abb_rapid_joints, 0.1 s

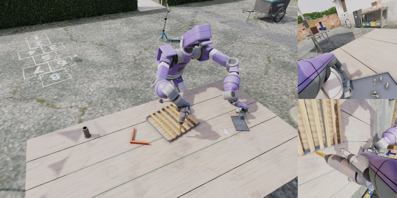R joints 109 39 -22 52 74 -99 -135, 686 -366 221, 77 3 -64, -36 84 -40, 0, tips 70 93 79, 21 43 89, 5 40 76, -13 44 50. L joints 125 14 -114 65 57 -84 139, 700 149 31, 31 0 -95, -27 -96 -9, 0, tips 18 -41 106, 19 -54 108, 7 -44 67, -10 -41 60. Torso joints 302. Base. Camera 1320 -912 1063, -70 31 -64, 42 91 -1
T_ROB_R: MoveAbsJ [108.7,39.4,-21.7,51.8,74.3,-98.8,-135.2], vmax, fine, tool0;
T_ROB_R: g_MoveTo 0.0;
T_ROB_R: Set_thumb [69.9,93.2,79.0];
T_ROB_R: Set_index [21.2,42.8,89.2];
T_ROB_R: Set_middle [4.8,40.0,76.1];
T_ROB_R: Set_ring [-13.1,43.5,50.1];
T_ROB_L: MoveAbsJ [125.1,13.5,-113.8,64.9,57.2,-84.3,139.2], vmax, fine, tool0;
T_ROB_L: g_MoveTo 0.0;
T_ROB_L: Set_thumb [17.6,-40.5,105.7];
T_ROB_L: Set_index [18.9,-53.7,107.6];
T_ROB_L: Set_middle [6.6,-43.9,67.3];
T_ROB_L: Set_ring [-9.9,-41.5,59.9];
Set_torso [301.5];
Set_base [0.0,0.0,0.0];

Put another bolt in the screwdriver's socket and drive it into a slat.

T_ROB_R: MoveAbsJ [109.0,39.4,-21.9,51.6,74.3,-99.2,-135.0], vmax, fine, tool0;
T_ROB_R: Set_thumb [64.6,95.4,80.7];
T_ROB_R: Set_index [21.2,40.2,82.5];
T_ROB_R: Set_middle [5.0,41.1,69.3];
T_ROB_R: Set_ring [-12.3,45.6,47.3];
T_ROB_L: MoveAbsJ [125.2,13.6,-113.8,65.0,57.1,-84.4,139.2], vmax, fine, tool0;
T_ROB_L: Set_thumb [17.8,-41.7,104.5];
T_ROB_L: Set_index [18.9,-51.7,106.5];
T_ROB_L: Set_middle [6.6,-44.0,67.5];
T_ROB_L: Set_ring [-9.9,-41.4,60.0];
